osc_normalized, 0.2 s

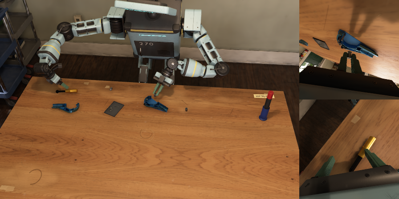R 384 -582 813, -36 31 -88, 65 76 1, 92. L 442 49 834, 57 -42 -70, 42 89 -19, 13. Base. Camera 1874 229 2157, -72 -11 -69, -12 99 -3

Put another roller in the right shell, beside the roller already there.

[0.000, 0.000, 0.000, 0.000, 0.000, 0.000, -0.68, -0.037, -0.212, -0.015, 0.172, -0.130, -0.238, 1.00, 0.000, 0.000, 0.000]
